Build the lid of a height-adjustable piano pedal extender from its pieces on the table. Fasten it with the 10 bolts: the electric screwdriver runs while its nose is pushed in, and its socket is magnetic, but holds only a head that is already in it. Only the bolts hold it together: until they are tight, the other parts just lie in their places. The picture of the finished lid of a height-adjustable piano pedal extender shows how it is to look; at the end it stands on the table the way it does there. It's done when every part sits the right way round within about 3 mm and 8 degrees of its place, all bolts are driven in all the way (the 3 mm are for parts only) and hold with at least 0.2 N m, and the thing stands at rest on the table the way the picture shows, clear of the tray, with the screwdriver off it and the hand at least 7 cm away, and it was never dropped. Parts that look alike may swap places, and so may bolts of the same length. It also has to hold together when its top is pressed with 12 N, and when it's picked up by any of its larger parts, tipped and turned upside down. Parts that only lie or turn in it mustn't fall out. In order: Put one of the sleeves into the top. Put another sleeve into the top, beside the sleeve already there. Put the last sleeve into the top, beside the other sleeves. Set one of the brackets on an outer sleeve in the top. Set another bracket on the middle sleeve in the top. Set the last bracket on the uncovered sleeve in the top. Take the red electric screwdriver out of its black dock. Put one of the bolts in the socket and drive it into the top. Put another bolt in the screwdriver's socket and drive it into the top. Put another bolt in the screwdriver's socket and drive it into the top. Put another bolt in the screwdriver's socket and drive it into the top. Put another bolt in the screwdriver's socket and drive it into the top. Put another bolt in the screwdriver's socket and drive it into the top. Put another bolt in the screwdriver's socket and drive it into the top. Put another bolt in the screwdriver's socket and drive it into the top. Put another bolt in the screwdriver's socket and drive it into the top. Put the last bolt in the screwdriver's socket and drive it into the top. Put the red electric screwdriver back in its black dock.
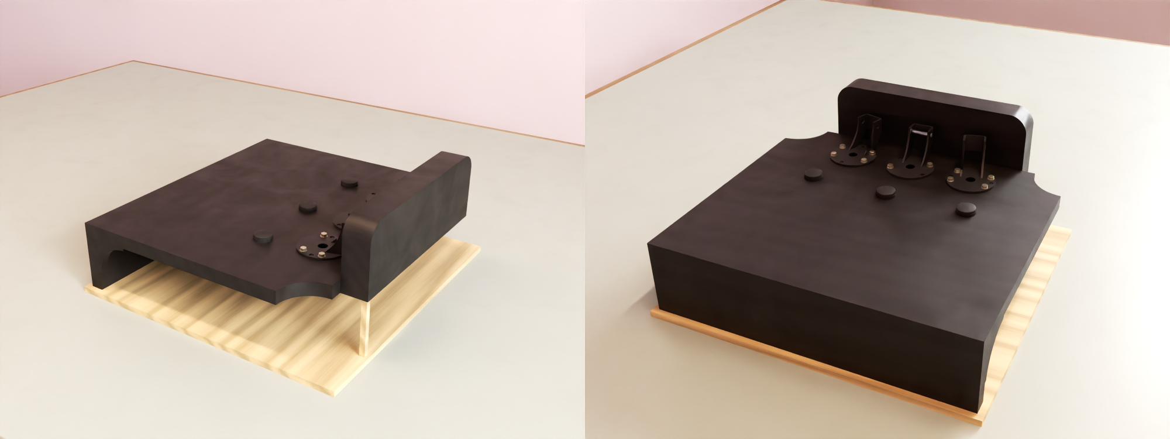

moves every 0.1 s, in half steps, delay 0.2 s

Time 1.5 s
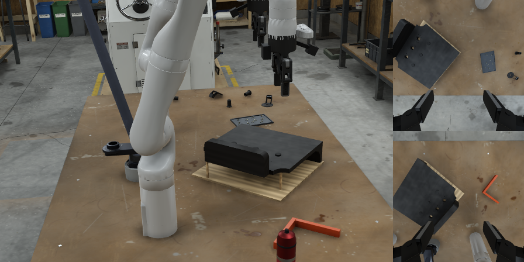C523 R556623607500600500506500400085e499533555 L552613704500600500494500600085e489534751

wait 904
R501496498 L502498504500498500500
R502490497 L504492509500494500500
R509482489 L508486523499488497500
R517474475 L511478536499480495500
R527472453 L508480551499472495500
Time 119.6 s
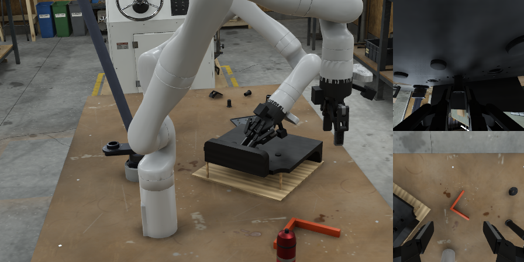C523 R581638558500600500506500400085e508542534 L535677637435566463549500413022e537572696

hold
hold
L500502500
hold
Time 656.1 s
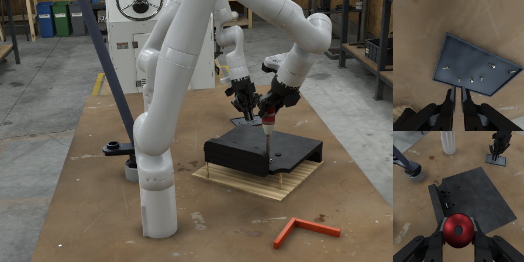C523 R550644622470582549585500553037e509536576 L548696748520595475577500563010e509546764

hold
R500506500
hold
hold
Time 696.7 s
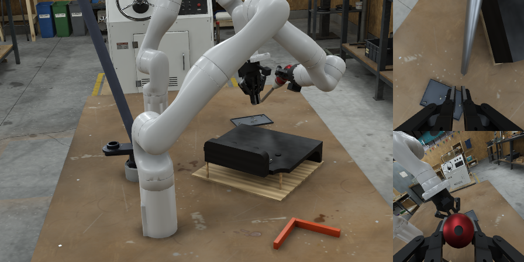C523 R574642704474530592591540513037e545566600 L553676737514597482423499436010e492540769

R466456414483484477500 L492518530506468510500
R457464413482484478500 L494518531506466510500
R456468412482484478500 L495518529506466510500
R452474410484482479500 L496520528507466508500
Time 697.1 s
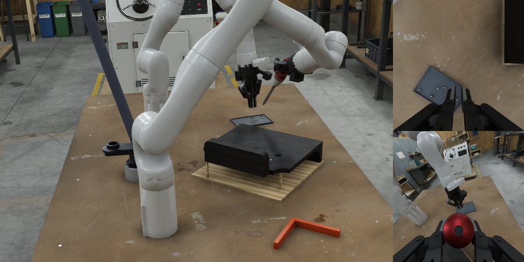C523 R570632688471544585595527518037e533553593 L550681743510599487439496421010e496540766

R450476409484480479500 L498522529507466508500
R448482410482480478500 L499526527507466508500
R448484410483480481500 L499526522508466507500
R448492410483478481500 L500528516508470507500
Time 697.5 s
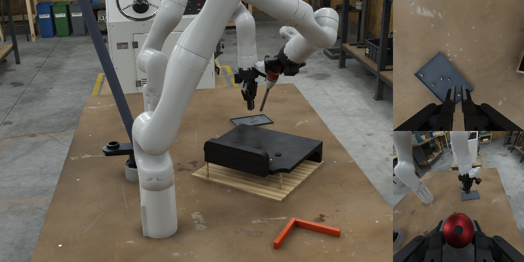C523 R559627669470559575595515527037e519542586 L550686749505600493462496408010e501541762

R449500411483478481500 L498528512506474506500
R450512418484478484500 L498528508505482503500
R454524428483478486500 L497528505503490502500
R461538443486480488500 L501522503502496501500
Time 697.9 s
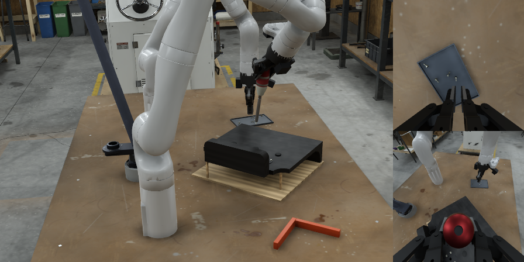C523 R548625650469572563592504540037e504535580 L550692753501600498484498401010e509544759

R470544460490486490500 L501516503
R483546477491492495500 L502508501
R494540490495494497500 L499504502
R499528497
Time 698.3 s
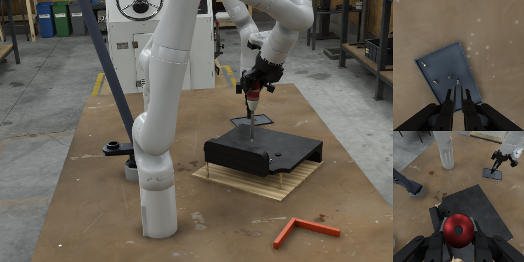C523 R540632638469580551586500551037e497532577 L549697753500600499489499401010e514547758

R501516498
R503508499
R501504498 L500500500
hold
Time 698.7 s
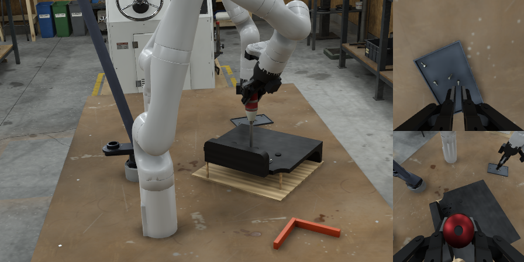C523 R539639636469582549585500553037e499533578 L549697754500600500489500401010e514547758

hold
hold
hold
hold
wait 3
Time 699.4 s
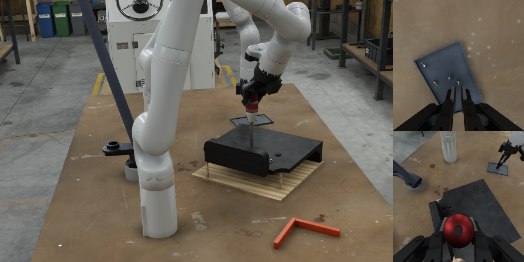C523 R539639636469582549585500553037e500533578 L549697754500600500489500401010e514547758

hold
hold
hold
hold
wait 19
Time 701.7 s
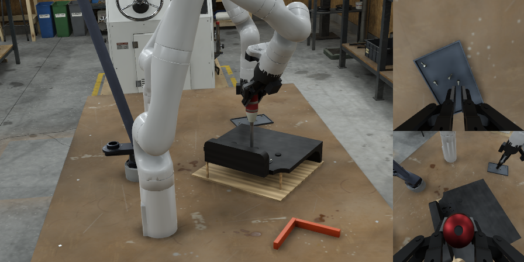C523 R539639636469582549585500553037e500533578 L549697754500600500489500401010e514547758

hold
hold
hold
hold
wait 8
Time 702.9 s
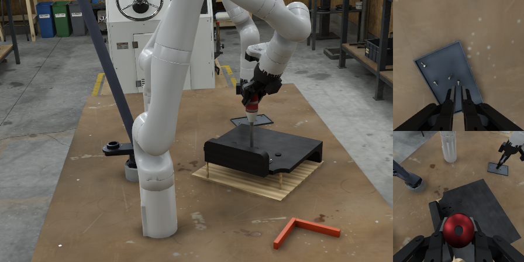C523 R539639636469582549585500553037e500533578 L549697754500600500489500401010e514547758

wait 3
R501500498
R503502499
R503504499
R500504500
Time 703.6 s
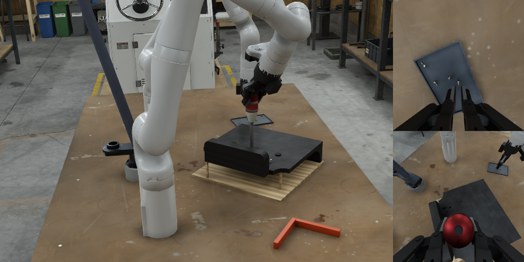C523 R539640636469582549585500553037e500533578 L549697754500600500489500401010e514547758

R501504498
hold
R501502498
R500502500
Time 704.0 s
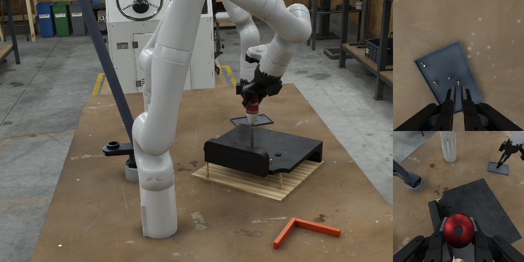C523 R539641636469582549585500553037e501533578 L549697754500600500489500401010e514547758

R500504500
R501504498
R501504498
R500502500500502500500
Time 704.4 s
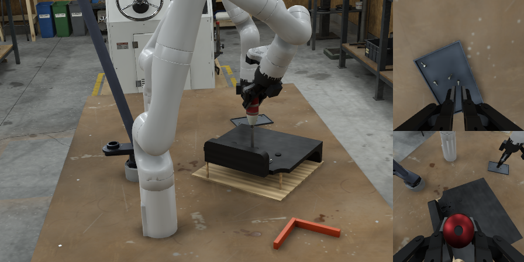C523 R540642636469582549585500553037e501533578 L549697754500600500489500401010e514547758

R502500501
hold
R500498500
hold
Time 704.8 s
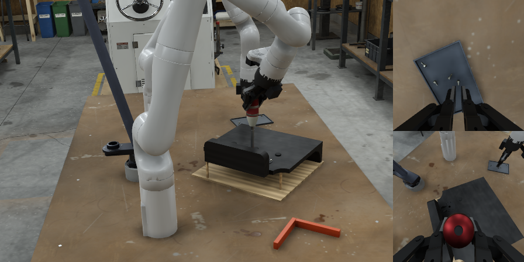C523 R540643636469582549585500553037e502534578 L549697754500600500489500401010e514547758

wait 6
R500500500
hold
R501502498
R501504498
R501506498
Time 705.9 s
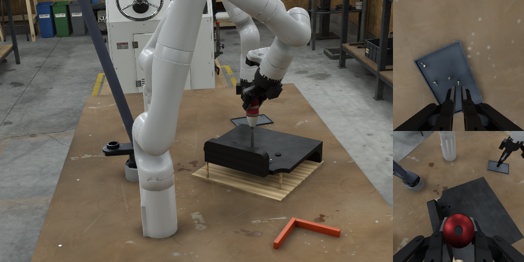C523 R540643636469582549585500553037e502534579 L549697754500600500489500401010e514547758

R501508498
R500510500
R500510500
R500510500
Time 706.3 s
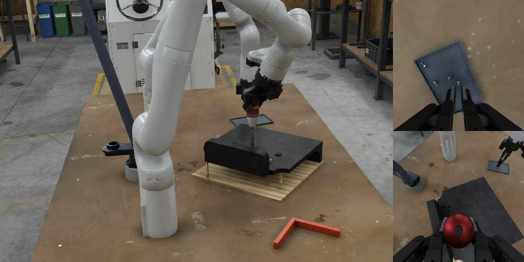C523 R540643636469581549585500553037e502534579 L549697754500600500489500401010e514547758

hold
hold
hold
hold
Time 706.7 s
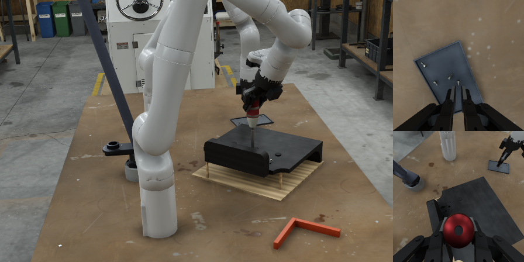C523 R540644636469581549585501553037e502534579 L549697754500600500489500401010e514547758

hold
R500510500
hold
hold
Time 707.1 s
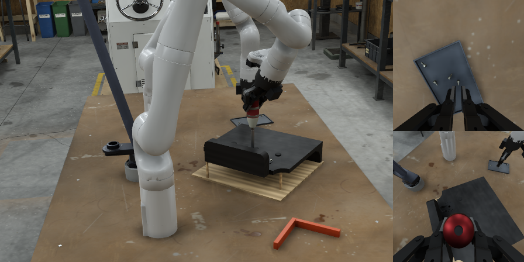C523 R540644636469581549585501553037e502534579 L549697754500600500489500401010e514547758

R498508499
hold
hold
R500510500
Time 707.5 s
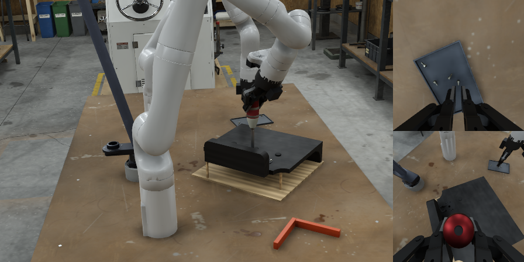C523 R540644636469581549585500553037e503534579 L549697754500600500489500401010e514547758

hold
hold
hold
hold
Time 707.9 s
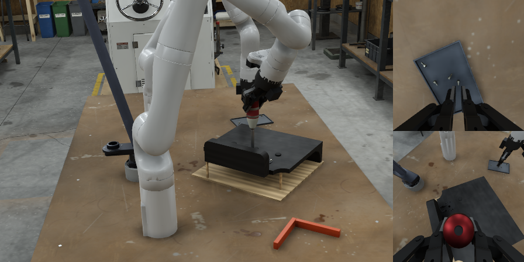C523 R540644636469582549585500553037e503534579 L549697754500600500489500401010e514547758

hold
hold
R500510500
hold
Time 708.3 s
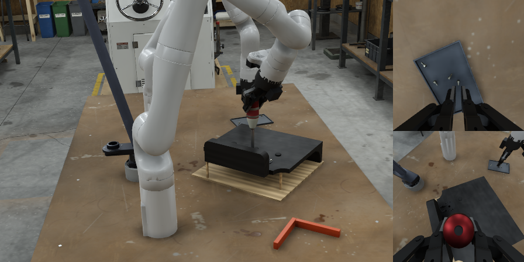C523 R540644636469582549585500553037e503534579 L549697754500600500489500401010e514547758

hold
hold
hold
hold
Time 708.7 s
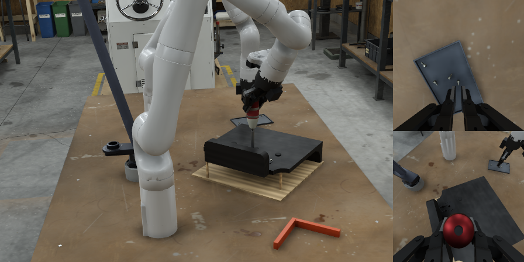C523 R540644636469582549585501553037e503534579 L549697754500600500489500401010e514547758

hold
hold
hold
hold
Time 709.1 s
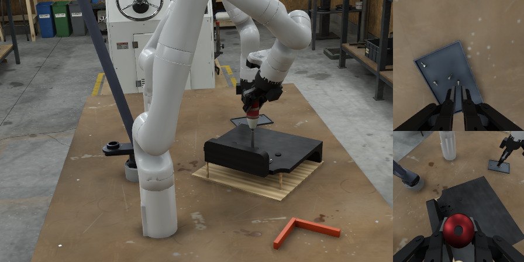C523 R540645636469582549585501553037e503534579 L549697754500600500489500401010e514547758

R500510500
hold
hold
hold
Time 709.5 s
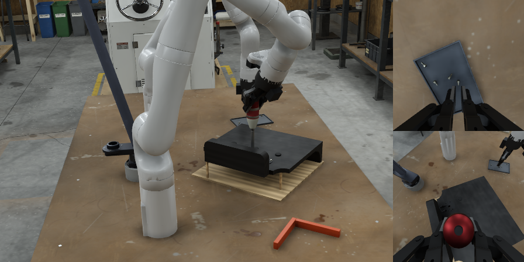C523 R540645636469582549585501553037e503534579 L549697754500600500489500401010e514547758

hold
R500510500
hold
hold
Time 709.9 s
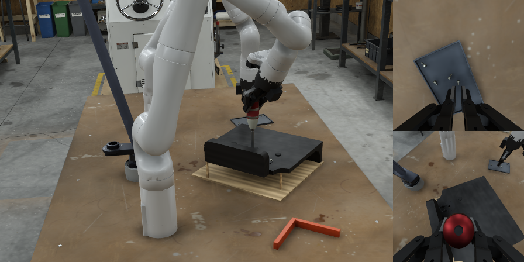C523 R540645636469582549585501553037e503534579 L549697754500600500489500401010e514547758

hold
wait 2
R498508499
hold
hold
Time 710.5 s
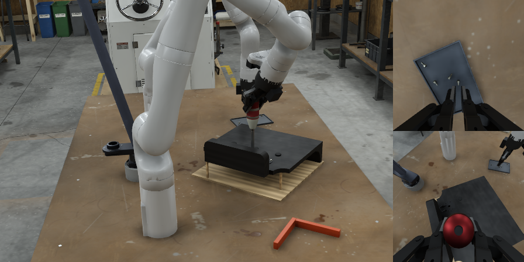C523 R540645636469582549585501553037e503534579 L549697754500600500489500401010e514547758

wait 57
L500502500
R500506500 L498504499
R500504500 L498508499500498500500
R500500500 L498510499
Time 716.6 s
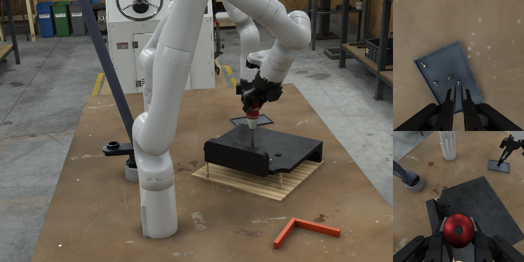C523 R540645636469582549585500553037e503534579 L549697754500600500489500401010e514547758

R501494498 L498512499
R501488498 L498510499
R500482500 L499508502
R500474500 L500506500
